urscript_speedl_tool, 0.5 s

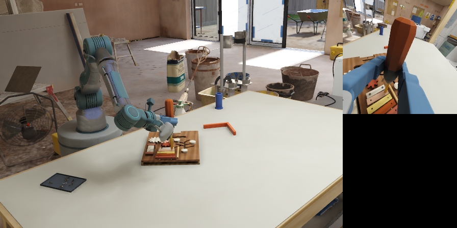R -18 546 1434, 67 34 66, 70 -1 -71, 33. Base. Camera 713, -2 34 94, 100 5 0

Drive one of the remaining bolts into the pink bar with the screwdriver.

speedl(in_tool([0.002, 0.005, -0.003, 0.00, 0.00, 0.00]), a=5)
rq_move(200)
set_base([0.000, 0.000, 0.000])
